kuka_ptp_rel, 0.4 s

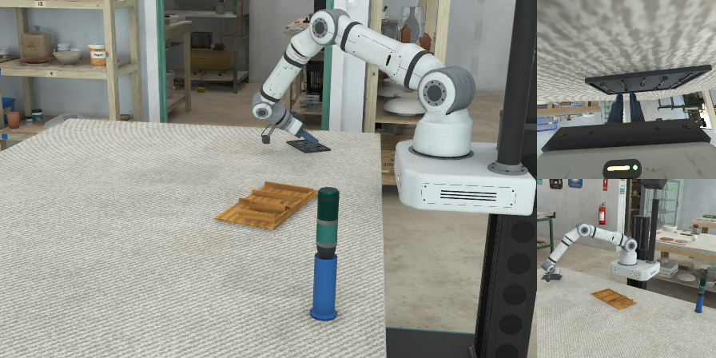R joints 36 66 75 -49 77 -36, 416 -466 789, -72 -38 -58, 46 -89 0, 11. Torso joints 480. Base. Camera 301 1738 1335, 11 -95 -30, -99 -12 1

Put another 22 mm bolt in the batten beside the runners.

PTP_REL {A1 0.55, A2 0.66, A3 -0.39, A4 0.10, A5 -0.06, A6 0.30}
